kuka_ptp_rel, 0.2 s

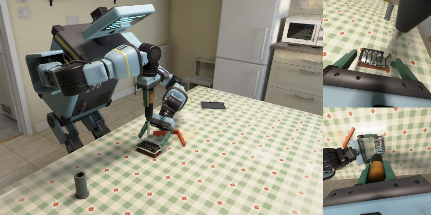R joints 132 24 -83 98 -78 100 68, 483 -71 994, -1 0 -100, 14 -99 0, 34. L joints 85 27 -71 98 -92 42 -34, 497 -68 815, 5 -85 -52, -100 -6 0, 110. Torso joints 352. Base. Camera 1109 -866 1429, -52 74 -41, 81 59 3

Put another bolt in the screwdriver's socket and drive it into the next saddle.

R: PTP_REL {A1 -0.86, A2 1.62, A3 0.55, A4 1.59, A5 -0.73, A6 0.14, A7 -7.98}
R: GRIP(0.0)
L: PTP_REL {A1 -0.76, A2 -1.30, A3 -0.11, A4 -1.73, A5 0.50, A6 -0.62, A7 -1.72}
